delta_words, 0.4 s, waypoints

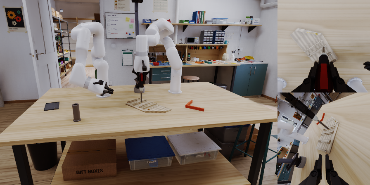R -205 361 1205, 92 37 15, -19 74 -65, 8. L 19 262 1178, 0 100 -1, -98 0 -18, 28. Camera 1245, 0 30 96, 100 0 0

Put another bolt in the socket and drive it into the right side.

R left 46 up 16 away 7 tipaway 26 cw 13 tipleft 13 open 1 L right 1 down 3 tipaway 0 close 28
